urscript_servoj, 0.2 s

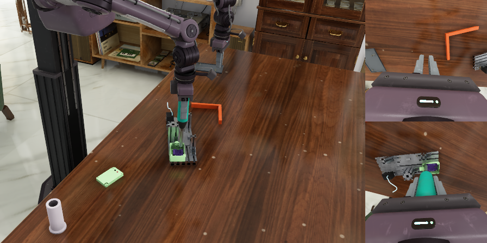R joints 105 28 -127 88 -61 14 -57, 534 -176 191, 0 0 -100, 43 -90 0, 36. L joints 92 49 -109 85 -73 3 -55, 525 301 172, 0 0 -100, -2 -100 0, 12. Torso joints 801. Base. Camera 899 -1228 873, -28 79 -54, 93 35 4
servoj([1.8380, 0.4942, -2.2081, 1.5303, -1.0663, 0.2520, -0.9945]) # right
rq_move(171) # right
servoj([1.6052, 0.8539, -1.9009, 1.4802, -1.2657, 0.0452, -0.9577]) # left
rq_move(227) # left
set_torso([0.801])
set_base([0.000, 0.000, 0.0000])

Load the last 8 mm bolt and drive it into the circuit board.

servoj([1.8441, 0.5138, -2.2086, 1.5581, -1.0675, 0.2413, -0.9898]) # right
rq_move(194) # right
servoj([1.6052, 0.8545, -1.9009, 1.4812, -1.2655, 0.0446, -0.9576]) # left
set_base([0.000, 0.000, 0.0003])
